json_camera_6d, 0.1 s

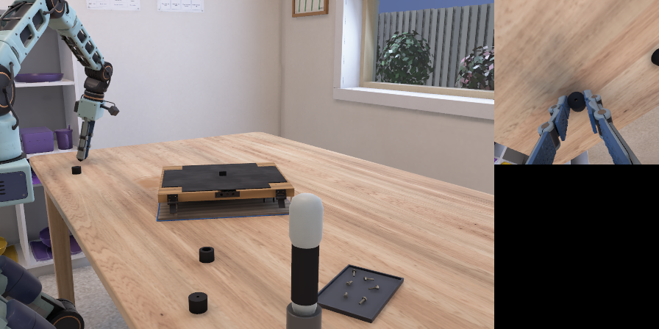R -551 -43 1630, -26 94 22, 1 23 -97, 26. Base. Camera 375, -1 -97 -24
{"arm": {"position": [-0.551, -0.043, 1.630], "rotation": [0.967, 0.247, 0.066, 0.008, 0.232, -0.973], "gripper": 0.026}, "base": [0.000, 0.000, 0.000]}

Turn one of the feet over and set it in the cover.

{"arm": {"position": [-0.548, -0.040, 1.630], "rotation": [0.911, 0.399, 0.103, 0.008, 0.233, -0.972], "gripper": 0.000}, "base": [0.000, 0.000, 0.000]}
